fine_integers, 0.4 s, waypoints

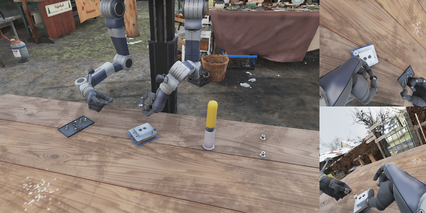R 447 -104 137, 4 96 -28, 96 5 29, 15, tips 17 26 106, 17 68 108, 6 43 74, -10 40 66, -22 39 59. L 425 34 127, -12 -92 -36, -51 -25 82, 1, tips 18 -34 106, 18 -57 108, 7 -44 64, -10 -43 58, -22 -41 52. Base. Camera 1216 359 662, -81 -24 -54, -26 96 -4
44675,-10406,13738,-12609,-16531,-12776,1472,1682,2604,10648,1709,6803,10793,633,4349,7372,-964,4016,6575,-2153,3942,5906,42461,3360,12744,18544,-5969,2365,127,1787,-3414,10607,1850,-5650,10776,680,-4431,6449,-992,-4260,5755,-2167,-4149,5241,0,0,0

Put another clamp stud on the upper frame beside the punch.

44755,-6906,13384,-10434,-14828,-14480,1458,1731,2623,10695,1759,6836,10788,633,4353,7386,-967,4016,6587,-2141,4017,5855,44178,-2717,13334,15992,-3132,2772,0,1780,-3677,10466,1915,-5266,10557,679,-4383,6493,-1016,-4200,5717,-2122,-4066,5263,0,3,2
